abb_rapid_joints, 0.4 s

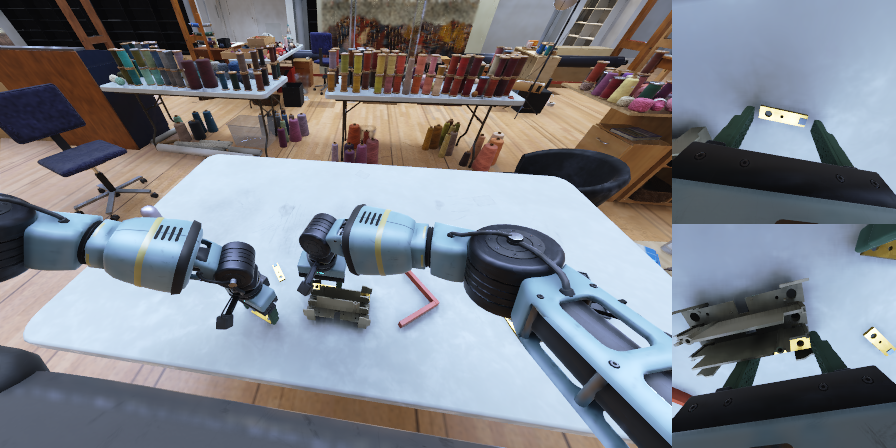R joints 100 -5 -103 68 83 -74 76, 477 82 52, 0 0 -100, 3 100 0, 67. L joints 110 47 -123 114 -107 59 52, 402 239 24, 0 0 -100, 34 94 0, 80. Torso joints 445. Base. Head 7 45. Camera 172 11 602, 70 9 -70, 13 -99 0
T_ROB_R: MoveAbsJ [100.0,-4.8,-103.3,67.7,83.0,-74.3,76.5], vmax, fine, tool0;
T_ROB_R: g_MoveTo 67.1;
T_ROB_L: MoveAbsJ [110.0,47.0,-123.2,114.2,-107.1,59.3,52.2], vmax, fine, tool0;
T_ROB_L: g_MoveTo 79.5;
Set_torso [445.5];
Set_base [0.0,0.0,0.0];
Set_head [7.4,44.7];

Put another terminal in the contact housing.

T_ROB_R: MoveAbsJ [98.4,-5.4,-103.9,66.0,82.0,-73.3,75.8], vmax, fine, tool0;
T_ROB_R: g_MoveTo 57.5;
T_ROB_L: MoveAbsJ [110.0,47.0,-123.2,114.3,-107.1,59.3,52.2], vmax, fine, tool0;
Set_base [0.0,0.1,0.0];
